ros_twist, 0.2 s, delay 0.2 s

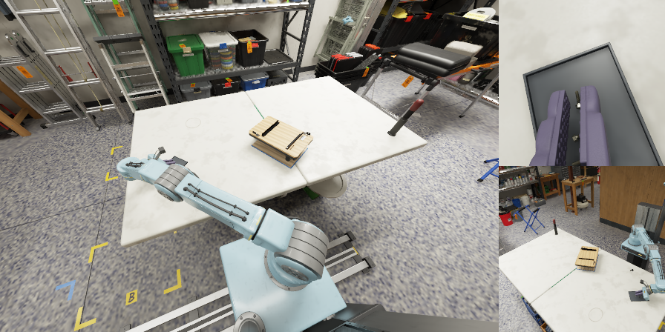R 669 351 39, 45 -69 -57, -84 -55 0, 10. Base. Camera 11 159 708, 59 -21 -78, -34 -94 0

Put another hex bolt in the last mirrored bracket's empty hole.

twist: {linear: {x: 0.001, y: -0.002, z: -0.011}, angular: {x: 0.00, y: 0.00, z: 0.00}}
gripper: {position: 0.010}
cmd_vel: {linear: {x: 0.000, y: 0.000}, angular: {z: 0.00}}
